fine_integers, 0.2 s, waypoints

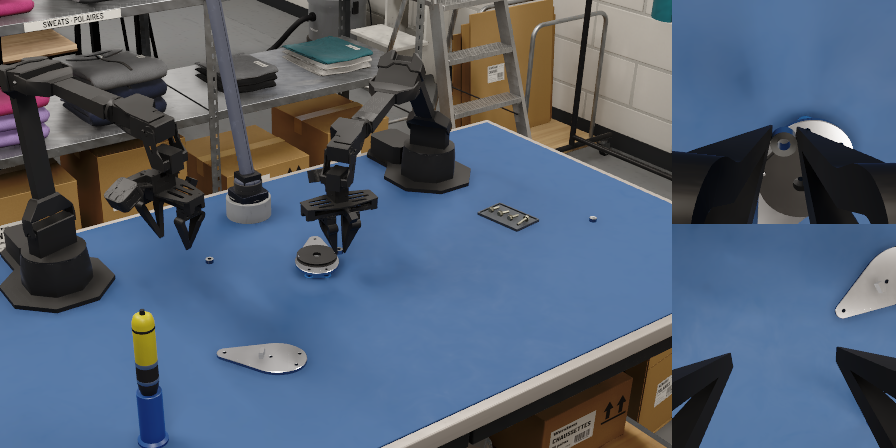R 361 -360 202, -1 6 -100, 97 26 0, 66. L 341 6 67, 0 0 -100, -18 -98 0, 15. Camera 1790 -1032 1016, -73 52 -45, 58 82 1
36085,-35998,20187,-18860,-24592,-595,6600,34146,567,6654,31271,-2913,23,1520

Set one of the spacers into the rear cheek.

36095,-35990,20169,-18915,-24557,-554,6600,32742,-1136,4123,31329,-3199,-62,1089
